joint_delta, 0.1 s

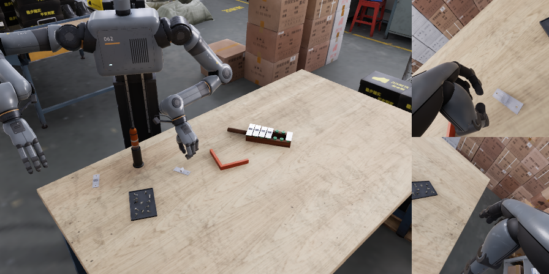R joints 26 91 -32 118 85 -45 7, 556 -322 259, 0 0 -100, 87 50 0, 96, tips 17 -13 122, 29 106 123, 6 107 125, -18 107 121. L joints -6 44 -48 128 -14 -86 87, 400 198 67, 0 0 -100, -87 -49 0, 5, tips 17 -31 107, 25 -62 109, 6 -44 75, -13 -40 67. Torso joints 701. Base. Camera 1529 95 991, -80 13 -59, 17 99 -1

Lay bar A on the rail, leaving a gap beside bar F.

R500499500499500499500500t500500500i500500500m500500500r500500500 L510487493476497508503501t500500500i500499500m500500500r500500500 B500500500
